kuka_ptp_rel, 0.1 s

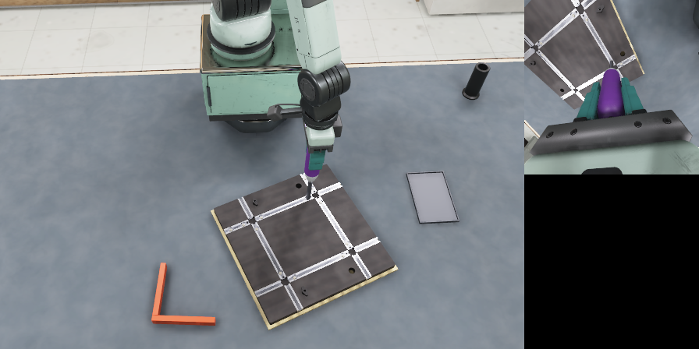R joints -18 26 8 131 -8 23 -60, 323 117 184, 0 0 -100, -100 -4 0, 34. Camera 1001 -31 1071, -58 3 -81, 5 100 0

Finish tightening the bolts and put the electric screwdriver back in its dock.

PTP_REL {A1 -0.11, A2 0.24, A3 -0.08, A4 0.01, A5 -0.07, A6 -0.25, A7 0.10}
GRIP(24.5)
